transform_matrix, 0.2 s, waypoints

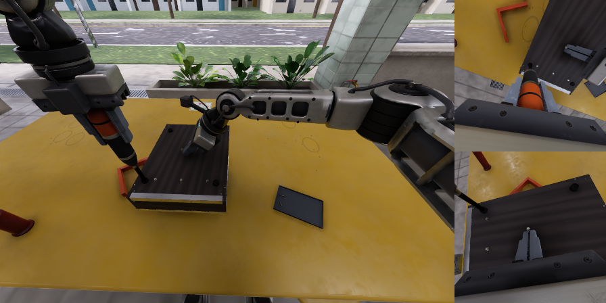R 454 123 154, 3 64 -77, 100 -4 0, 2. L 353 222 294, 1 0 -100, 16 -99 0, 34. Base. Head 0 45. Camera 121 0 485, 71 0 -71, 0 -100 0
right matrix: 0.032 0.999 0.027 0.454 0.767 -0.042 0.641 0.123 0.641 0.000 -0.767 0.154; gripper: 0.002
left matrix: 0.987 0.161 0.010 0.353 0.161 -0.987 -0.001 0.222 0.010 0.003 -1.000 0.294; gripper: 0.034
base: 0.000 0.000 0.000
head: 0.000 0.787

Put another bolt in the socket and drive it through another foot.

right gripper: 0.000
left matrix: 0.985 0.172 0.010 0.353 0.172 -0.985 -0.003 0.222 0.009 0.005 -1.000 0.309; gripper: 0.024
head: 0.003 0.787
